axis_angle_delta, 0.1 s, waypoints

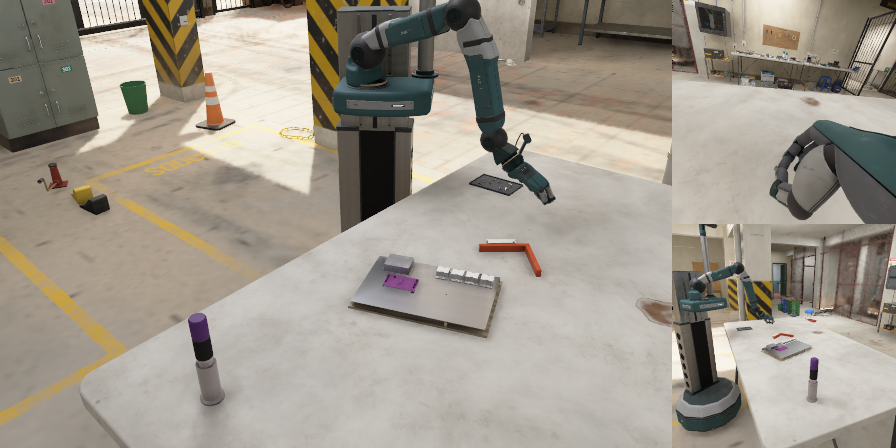R 307 549 65, -24 46 -85, 89 47 0, 0, tips 18 39 107, 20 51 108, 7 43 68. Base. Camera 1860 268 815, -86 -19 -48, -19 98 -4

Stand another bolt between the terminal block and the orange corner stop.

position: -0.3 0.3 0.0; rotation: -0.02 0.98 0.21 0.1; thumb: 0.0 0.1 -0.1; index: 0.0 -0.2 -0.1; middle: 0.0 0.0 0.0
base: 0.0 0.0 0.1
